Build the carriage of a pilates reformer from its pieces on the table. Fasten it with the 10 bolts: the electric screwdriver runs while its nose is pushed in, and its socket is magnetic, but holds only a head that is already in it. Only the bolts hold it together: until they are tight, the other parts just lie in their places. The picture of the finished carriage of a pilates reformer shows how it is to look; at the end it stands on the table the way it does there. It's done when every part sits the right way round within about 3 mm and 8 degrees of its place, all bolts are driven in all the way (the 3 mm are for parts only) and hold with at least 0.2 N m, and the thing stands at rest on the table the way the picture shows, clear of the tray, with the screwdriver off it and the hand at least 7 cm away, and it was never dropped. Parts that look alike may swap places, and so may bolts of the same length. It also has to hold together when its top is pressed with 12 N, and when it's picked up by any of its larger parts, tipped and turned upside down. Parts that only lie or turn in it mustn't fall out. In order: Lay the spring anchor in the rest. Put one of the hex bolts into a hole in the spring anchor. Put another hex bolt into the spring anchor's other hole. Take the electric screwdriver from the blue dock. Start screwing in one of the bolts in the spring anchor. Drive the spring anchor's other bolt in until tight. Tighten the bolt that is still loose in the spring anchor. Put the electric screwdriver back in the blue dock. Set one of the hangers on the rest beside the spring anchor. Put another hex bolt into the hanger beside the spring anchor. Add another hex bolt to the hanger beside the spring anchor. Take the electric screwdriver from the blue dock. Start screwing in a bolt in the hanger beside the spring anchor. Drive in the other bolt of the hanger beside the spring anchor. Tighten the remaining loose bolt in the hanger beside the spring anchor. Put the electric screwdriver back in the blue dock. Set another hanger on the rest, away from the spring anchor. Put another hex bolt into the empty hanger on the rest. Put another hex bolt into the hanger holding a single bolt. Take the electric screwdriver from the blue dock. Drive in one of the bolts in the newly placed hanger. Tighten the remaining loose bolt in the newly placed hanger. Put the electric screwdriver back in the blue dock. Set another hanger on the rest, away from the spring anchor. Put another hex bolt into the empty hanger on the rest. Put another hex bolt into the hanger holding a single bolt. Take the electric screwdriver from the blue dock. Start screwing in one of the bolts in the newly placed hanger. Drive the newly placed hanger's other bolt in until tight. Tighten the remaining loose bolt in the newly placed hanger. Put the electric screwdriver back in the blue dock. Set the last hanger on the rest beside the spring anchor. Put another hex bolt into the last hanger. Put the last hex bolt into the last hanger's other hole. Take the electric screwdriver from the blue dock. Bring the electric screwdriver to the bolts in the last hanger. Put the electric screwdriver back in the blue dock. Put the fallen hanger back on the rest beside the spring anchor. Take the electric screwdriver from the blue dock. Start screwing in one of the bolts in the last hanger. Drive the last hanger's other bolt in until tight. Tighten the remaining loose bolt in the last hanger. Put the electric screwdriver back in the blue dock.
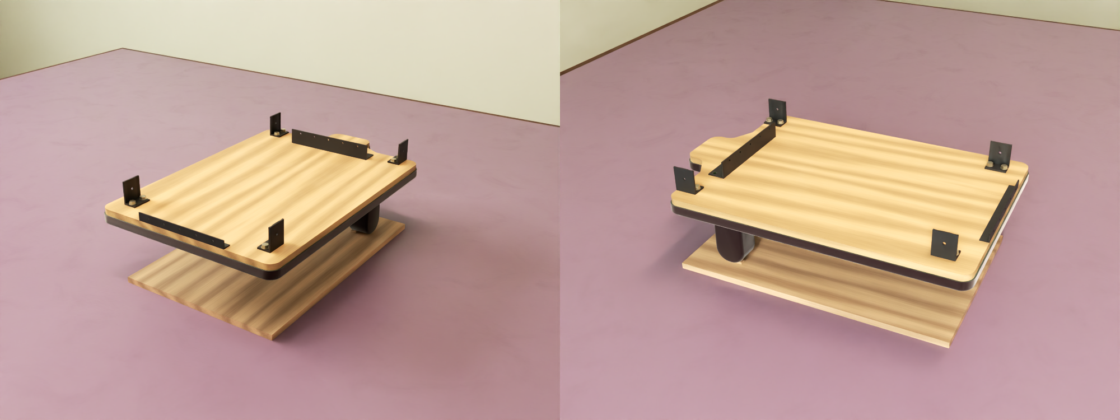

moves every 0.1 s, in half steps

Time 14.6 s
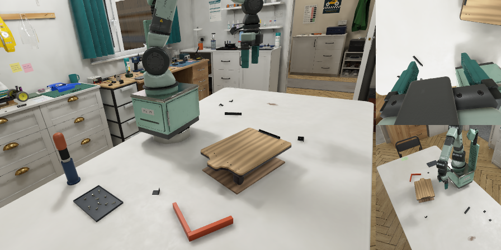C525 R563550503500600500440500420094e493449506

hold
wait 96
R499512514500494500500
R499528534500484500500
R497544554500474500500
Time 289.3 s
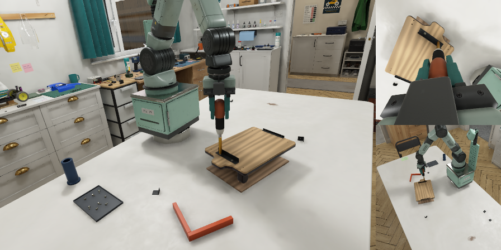C525 R519574424499600500401499516034e497456475

R500498500500502500500
hold
hold
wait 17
R500490500
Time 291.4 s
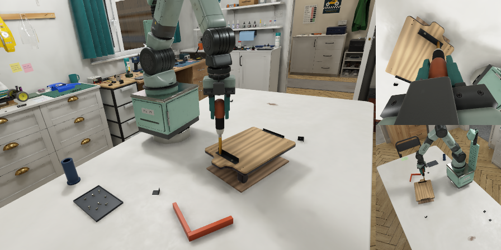C525 R519574424499600500401499516034e497456475

R500478500
R500466500
R498460500
R476466500500502500500
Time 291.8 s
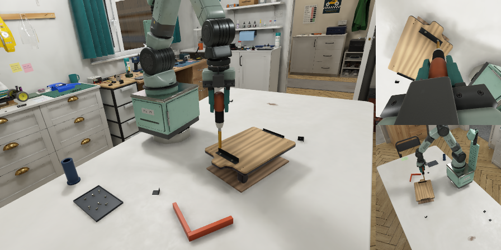C525 R519569424499600500401499516034e494454478

R446476499500506500500
R415486502500510500500
R395488504500512500500
R387490503500512500500
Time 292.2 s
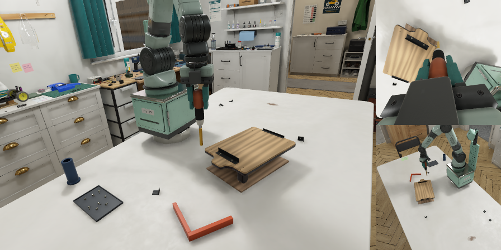C525 R500565425500600500403500523034e485450481

R389492503500512500500
R387492503500512500500
R387494503500512500500
R383496501500512502500
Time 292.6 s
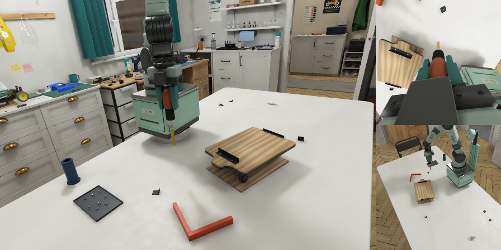C525 R476564426500600500405500532034e475448484

R387496501502512502500
R387496501500512500500
R387496501500512500500
R388496499500512502500
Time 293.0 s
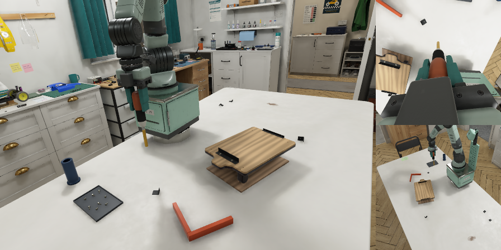C525 R452563427500600500408500540034e469447483

R390494497500512502500
R387494501500512500500
R389494503500512500500
R391496504500512502500
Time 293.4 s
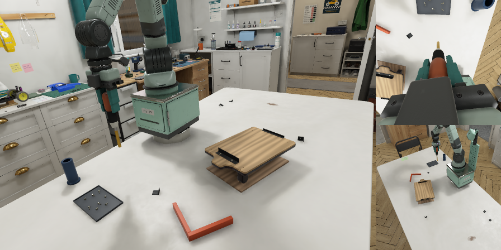C525 R428562427500600500412500548034e464449478

R391498504500512502500
R387500503500512500500
R387502501500512500500
R387504503500512500500
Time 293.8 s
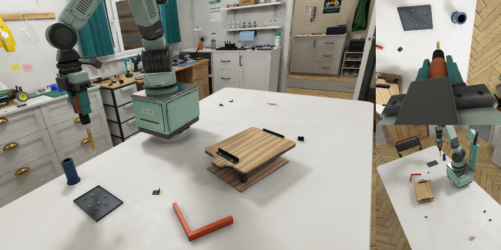C525 R405563428500600500417500556034e456452469

R391506506500512502500
R395510504500512502500
R405512501500510500500
R430514499500508500500
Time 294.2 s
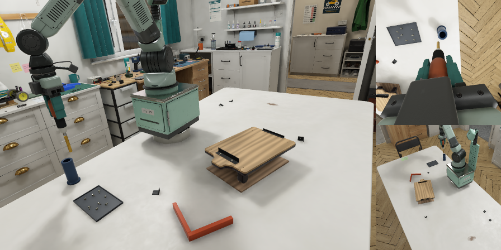C525 R384565430500600500422500562034e445459460

R454516500
R476530500500502502500
R490544499
R496558500
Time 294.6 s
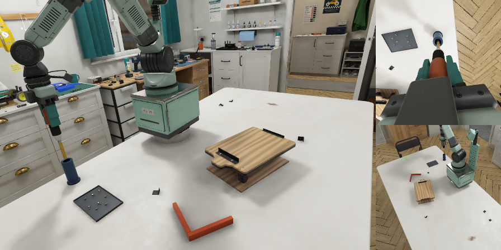C525 R379573429500600500422500563034e440464456

R498564500
R500560502
R502552500
R500542500
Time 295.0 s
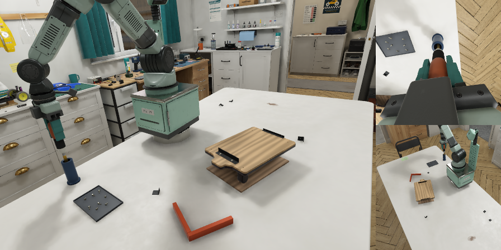C525 R379584430500600500422500563034e435469451

R502532500
R502516500
hold
hold
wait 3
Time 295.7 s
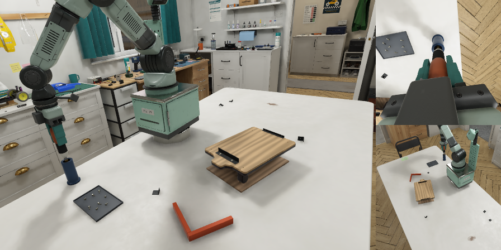C525 R379589429500600500422500563034e433471449

R500506500
R500518500
R502522502
R502520502
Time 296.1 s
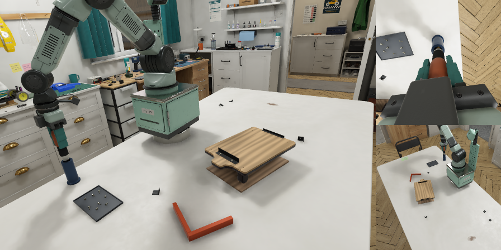C525 R379592430500600500422500563034e432473448

R500516500
R500512500
R500508500
R500506500500500500528
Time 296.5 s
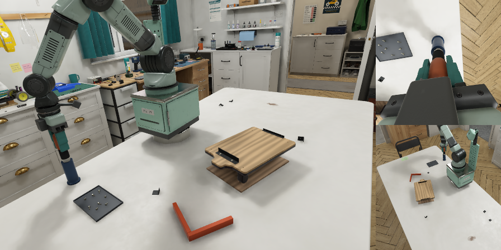C525 R379595430500600500422500563034e430475447

R500504500
hold
hold
hold
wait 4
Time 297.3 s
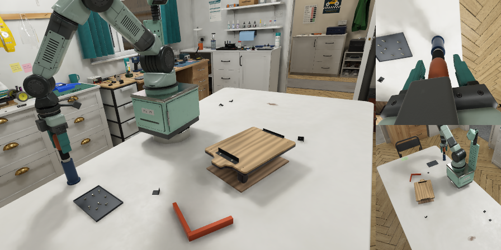C525 R379595430500600500422500563062e430475447

Re489496511
hold
hold
hold
hold
R500500500
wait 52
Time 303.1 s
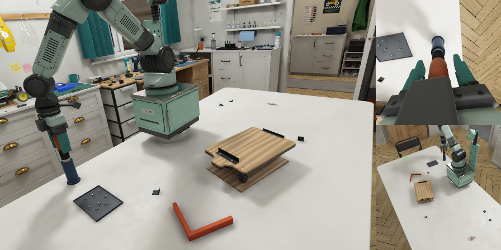C525 R379595430500600500422500563062e429474449

R500494500
R500476500
R500454498
R498430500
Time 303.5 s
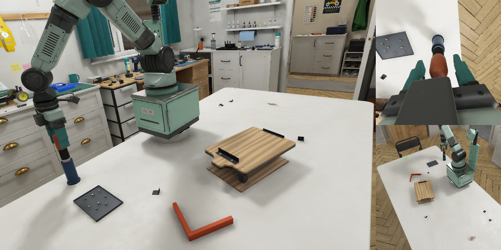C525 R379589429500600500422500563062e431472450

R502416500
R508420499500498500500
R525432492500494500500
R556452483500490498500
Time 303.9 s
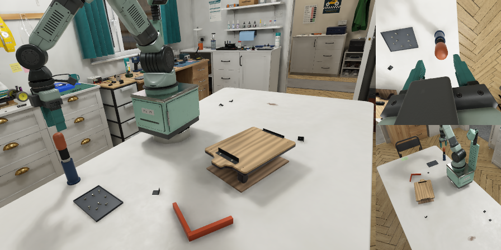C525 R383573428499600499421500561062e438463457

R585470472500484498500
R598496467502480500500
R602518468502480500500
R598534467500480500500
